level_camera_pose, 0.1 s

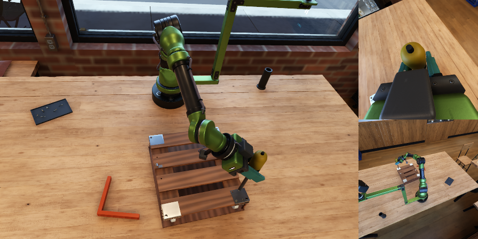R 269 565 335, 81 58 -11, -14 0 -99, 40. Camera 778, 6 74 67, 100 -8 0
R567641334581558489486500401040

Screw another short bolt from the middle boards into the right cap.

R567641334581558489486500401024
